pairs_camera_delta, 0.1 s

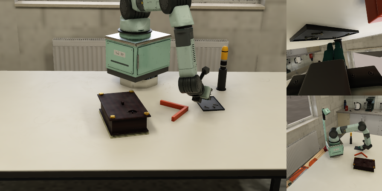R 273 3 1789, 42 22 88, -87 -20 46, 6. Camera 710, 2 -93 -38

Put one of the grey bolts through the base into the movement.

position x=-28 y=-5 z=-28 rotation rx=-6.5 ry=+0.0 rz=+4.1 grip=-6
